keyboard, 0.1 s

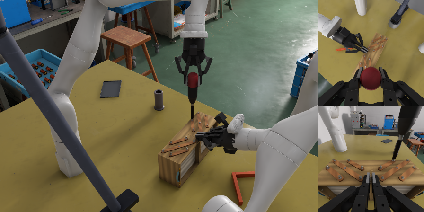R 123 801 889, -76 37 53, 57 0 82, 4. L 94 632 1004, -6 87 -49, -99 0 11, 35. Camera 945, -2 60 80, 100 4 0

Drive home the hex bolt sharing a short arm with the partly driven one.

R> z3 L> r6 s3 x15
